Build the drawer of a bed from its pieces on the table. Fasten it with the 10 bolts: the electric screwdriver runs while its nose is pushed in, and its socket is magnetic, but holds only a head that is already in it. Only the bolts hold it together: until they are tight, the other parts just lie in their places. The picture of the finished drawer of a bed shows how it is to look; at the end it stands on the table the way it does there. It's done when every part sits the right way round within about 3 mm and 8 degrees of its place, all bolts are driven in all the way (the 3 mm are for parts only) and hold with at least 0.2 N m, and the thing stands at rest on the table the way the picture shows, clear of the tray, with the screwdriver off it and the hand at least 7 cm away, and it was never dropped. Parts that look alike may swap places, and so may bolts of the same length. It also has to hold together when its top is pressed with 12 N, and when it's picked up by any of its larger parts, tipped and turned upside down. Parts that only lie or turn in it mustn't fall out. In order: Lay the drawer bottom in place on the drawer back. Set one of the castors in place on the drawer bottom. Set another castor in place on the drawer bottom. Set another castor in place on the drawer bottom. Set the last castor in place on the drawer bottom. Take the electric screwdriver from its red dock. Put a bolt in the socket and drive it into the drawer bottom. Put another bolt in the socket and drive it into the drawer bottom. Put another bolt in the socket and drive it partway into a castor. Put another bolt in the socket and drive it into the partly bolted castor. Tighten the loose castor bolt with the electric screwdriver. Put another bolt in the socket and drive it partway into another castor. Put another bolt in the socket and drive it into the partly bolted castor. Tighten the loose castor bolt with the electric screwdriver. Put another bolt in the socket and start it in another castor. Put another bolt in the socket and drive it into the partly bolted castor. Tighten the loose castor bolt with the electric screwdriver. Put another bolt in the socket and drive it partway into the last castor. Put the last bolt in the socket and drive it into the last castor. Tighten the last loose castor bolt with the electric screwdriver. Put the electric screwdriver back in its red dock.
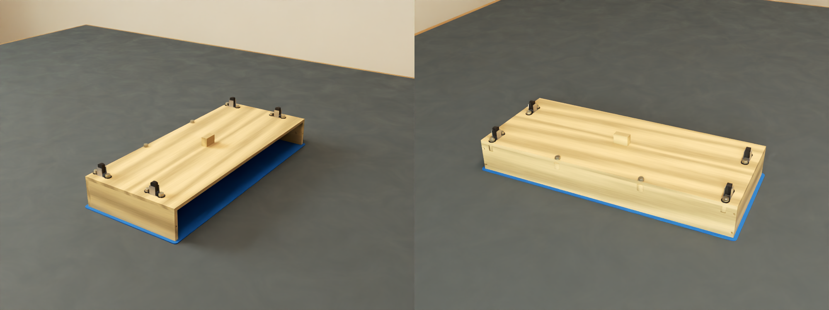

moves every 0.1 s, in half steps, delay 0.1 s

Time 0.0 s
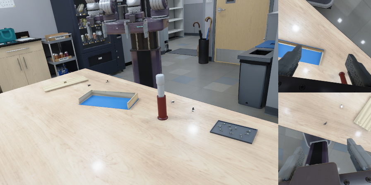C522 R431542596500600501405500533094e440427633 L494542553500600500595500468094e515432592

R501498502 L501498502
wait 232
B500501499
B503505492
B509513479
B515523465
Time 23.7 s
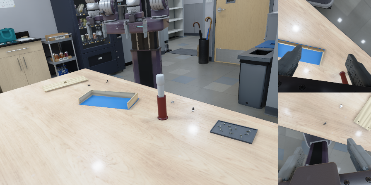C522 R431542596500600500406500534094e440427633 L493542552501600500594499466094e515432591

B520531452
B525538441
B529542434
B532545429
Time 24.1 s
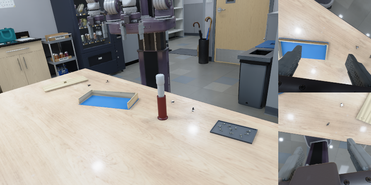C522 R433542592500600500413500548094e446427629 L487542539500600500588500452094e515432576

B531545429
B530544431
B528540437
B523534446
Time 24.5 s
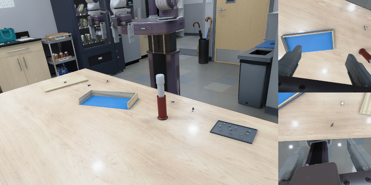C522 R434542587500600501425500566094e455427620 L476543523501600500575500434094e510432554

B518527457
B512519471
B506509486
hold
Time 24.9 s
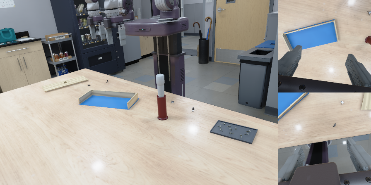C522 R434542583500600501433500574094e459427614 L468543516501600500567500426094e505431541

hold
hold
hold
hold
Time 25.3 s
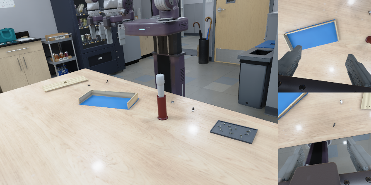C522 R433542585500600500433500574094e459427613 L468542517501600500567500426094e505431540

hold
hold
hold
hold
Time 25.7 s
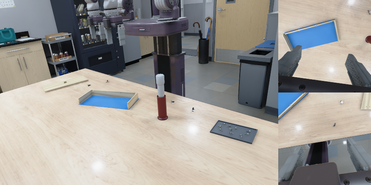C522 R433542584500600501433500574094e459427613 L468543516501600500567500426094e505432540

hold
hold
hold
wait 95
R496502503
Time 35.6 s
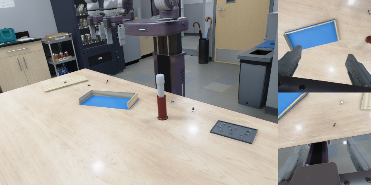C522 R433542584500600500433500574094e459427613 L468542516501600500567500426094e505432540

R488508506
R473518510500502500500
R460530514500504500500
R441542523499504502500
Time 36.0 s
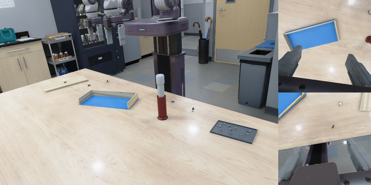C522 R429545585501600500434500575094e456428612 L468542516500600500567500426094e505432540

R427550532499504502500
R425552533502506501500
R430554531501506503500
R431552529501504503500
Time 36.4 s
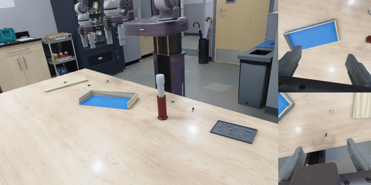C522 R414557591502600500437501577094e441436609 L467543516500600500567500426094e505432540

R430550531501504503500
R426550534501506503500
R423550537501506503500
R424550535501504503500
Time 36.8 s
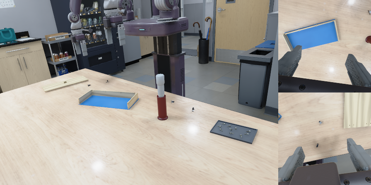C522 R397568598502600500440501580094e427447610 L468542516500600500567500426094e505431540

R426548529500504504500
R427544528500506504500
R429544528501506503500
R426546529499504502500
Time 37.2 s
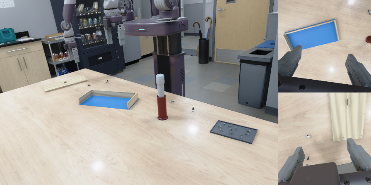C522 R381579605501600500443501582094e414459614 L467542517500600500567500426094e505431540

R425548529499504502500
R425550527501504503500
R431550525501504503500
R444542520
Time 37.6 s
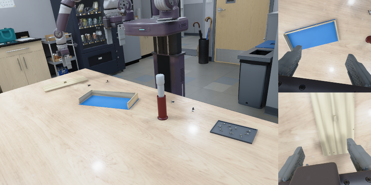C522 R364590610502600500446501584094e405474618 L467542517500600500567500426094e505431540

R457534520501502503500
R473524514
R486516507
R495506502
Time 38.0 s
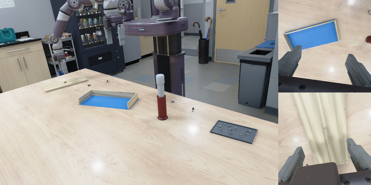C522 R356598614502600500447501585094e400486621 L467542517501600500567500426094e505431540

hold
hold
hold
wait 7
R502504501499500502460
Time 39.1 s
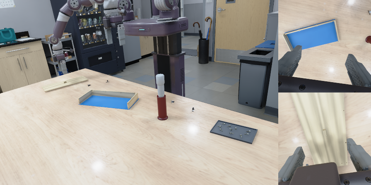C522 R355598614501600500447500585094e400488621 L467542517501600500567500426094e505431540

R500516500499500502460
R496532498500500500460
R492548498500500500472
R495554497
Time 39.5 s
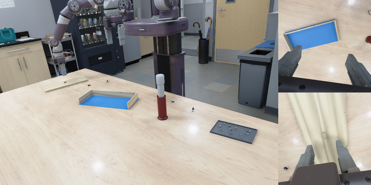C522 R354604614501600500447501585034e399492621 L467542517501600500567500426094e505431540

R496548498
R501540498
R501532498
R501522498
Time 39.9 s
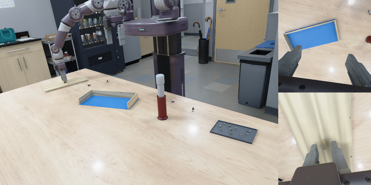C522 R353614614501600500447501585030e399504621 L467542517501600500567500426094e505431540

R503514499
R504508502
R502502501
hold
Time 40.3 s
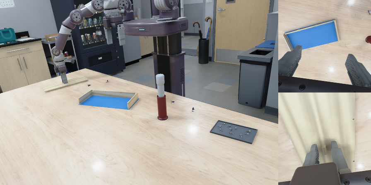C522 R353618614501600500447501585030e399508621 L467542517501600500567500426094e505431540

hold
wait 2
R502496501501500503470
hold
R503498499500500500500
